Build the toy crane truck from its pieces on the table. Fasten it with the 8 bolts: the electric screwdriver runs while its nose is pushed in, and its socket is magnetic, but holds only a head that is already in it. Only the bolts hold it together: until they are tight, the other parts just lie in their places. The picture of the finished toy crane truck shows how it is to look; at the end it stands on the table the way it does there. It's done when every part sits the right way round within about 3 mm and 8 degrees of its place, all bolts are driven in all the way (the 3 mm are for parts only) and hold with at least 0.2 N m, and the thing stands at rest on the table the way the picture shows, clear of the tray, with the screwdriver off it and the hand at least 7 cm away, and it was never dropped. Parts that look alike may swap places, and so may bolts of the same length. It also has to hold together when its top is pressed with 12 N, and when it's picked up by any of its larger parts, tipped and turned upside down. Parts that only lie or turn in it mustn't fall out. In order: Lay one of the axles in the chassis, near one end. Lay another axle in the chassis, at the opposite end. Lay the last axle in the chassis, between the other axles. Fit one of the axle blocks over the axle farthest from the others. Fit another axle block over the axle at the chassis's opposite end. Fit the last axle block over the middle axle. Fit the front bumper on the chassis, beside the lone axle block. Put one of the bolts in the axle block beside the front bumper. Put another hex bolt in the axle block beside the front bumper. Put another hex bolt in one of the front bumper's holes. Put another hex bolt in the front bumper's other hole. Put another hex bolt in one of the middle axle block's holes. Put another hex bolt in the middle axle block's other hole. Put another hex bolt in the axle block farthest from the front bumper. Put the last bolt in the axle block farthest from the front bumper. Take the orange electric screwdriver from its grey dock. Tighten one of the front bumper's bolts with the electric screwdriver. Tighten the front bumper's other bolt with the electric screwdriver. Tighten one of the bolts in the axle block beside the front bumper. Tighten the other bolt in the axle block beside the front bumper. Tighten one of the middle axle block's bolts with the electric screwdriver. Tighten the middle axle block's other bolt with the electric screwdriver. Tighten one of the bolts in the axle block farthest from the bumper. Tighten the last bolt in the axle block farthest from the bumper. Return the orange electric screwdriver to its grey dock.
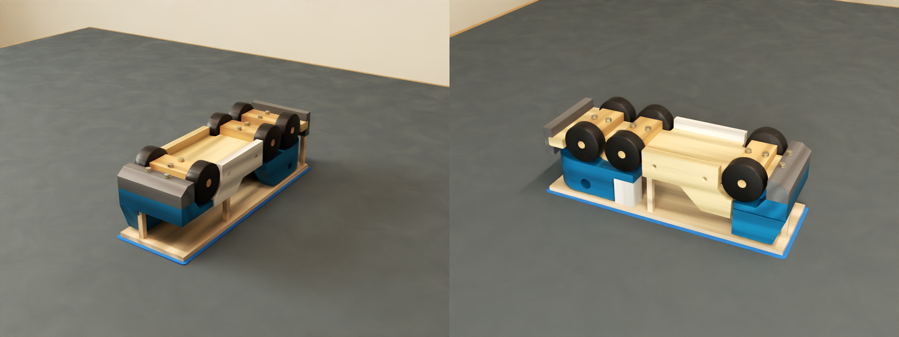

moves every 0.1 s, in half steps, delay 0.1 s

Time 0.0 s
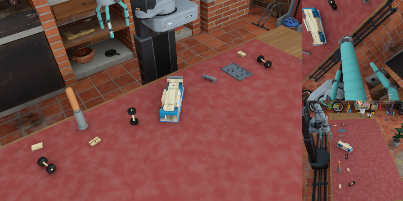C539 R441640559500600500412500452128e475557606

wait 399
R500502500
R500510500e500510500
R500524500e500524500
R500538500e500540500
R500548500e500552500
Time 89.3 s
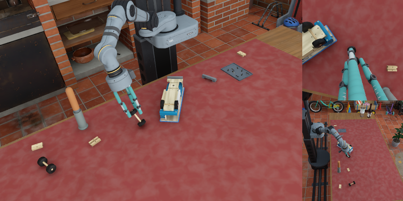C539 R457708488528594482494483402047e455615552

R470528520490500484500
R470540518
R474546516
R482540512
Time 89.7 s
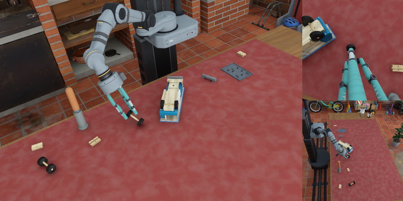C539 R450714491540588475491476403047e445619555

R488528508
R494514504
hold
hold
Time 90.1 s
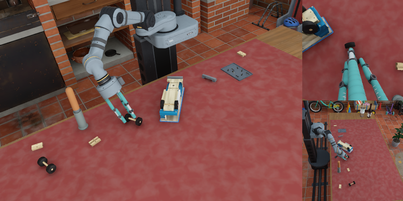C539 R448720493540588475491476403047e442623555

hold
R498504502500500500512
hold
R498502500
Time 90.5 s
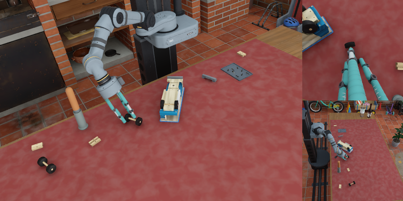C539 R447720493540588475491476403052e442623555

hold
hold
hold
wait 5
R500490500
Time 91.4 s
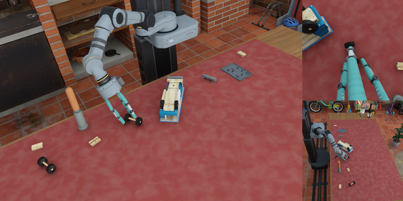C539 R447720493540588475491476403059e442623555

R500470500
R498460502498494504492
R494460504498484512500
R492472504498476516483
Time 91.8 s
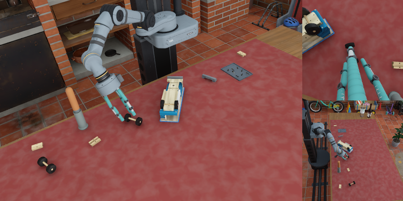C539 R447715493539588475493475403058e443619556

R492486506498470520500
R490496508498466522486
R492498508498464522500
R490500506498464522486
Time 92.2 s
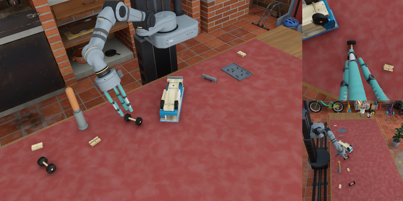C539 R445711495531593480517474405035e446616556

R490500506500466520500
R492500506502474514500
hold
R500502502500498502500
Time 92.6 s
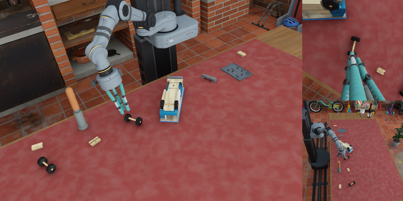C539 R443711496521597487543478413021e449616555

hold
R500500500
hold
hold
hold
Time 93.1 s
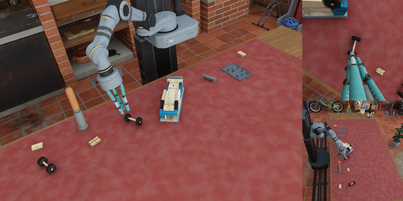C539 R443711496521597487544479413021e450615555

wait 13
R508502496504500506500
R524506488510498514500
R540510480514498522500
R544514476516500526500
